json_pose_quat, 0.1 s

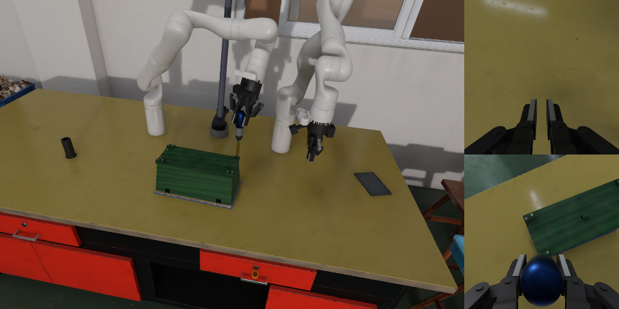R 388 155 315, 39 -18 -90, -43 -90 0, 35. L 432 422 232, 0 0 -100, -99 -17 0, 11. Camera 1310 262 809, -81 -11 -58, -17 98 5
{"right": {"position": [0.388, 0.155, 0.315], "rotation": [0.048, 0.952, -0.213, 0.214], "gripper": 0.035}, "left": {"position": [0.432, 0.422, 0.232], "rotation": [0.000, 0.766, -0.643, 0.003], "gripper": 0.011}}

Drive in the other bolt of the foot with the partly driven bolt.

{"right": {"rotation": [0.047, 0.952, -0.213, 0.214], "gripper": 0.025}, "left": {"position": [0.432, 0.422, 0.233]}}
